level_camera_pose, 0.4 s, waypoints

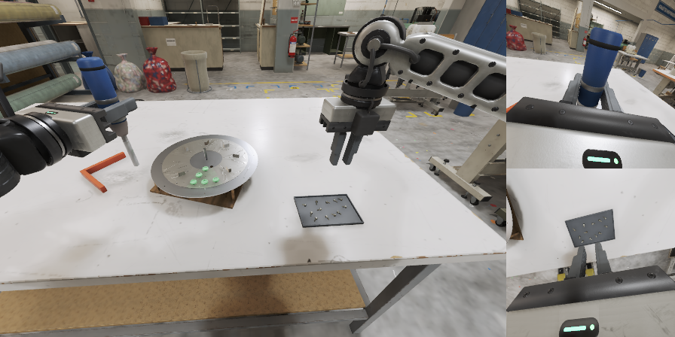R 186 244 346, 0 100 0, 100 0 7, 18. L -247 134 365, 27 1 96, 96 -1 -27, 34. Base. Head -4 38. Camera 400, 0 62 79, 100 0 0
R546561337500600500600500507018 L438534341527501596596499473034 B500500500 E500500

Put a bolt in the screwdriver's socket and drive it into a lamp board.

R547563336500600500599500513014 L438533341527501596596499473000
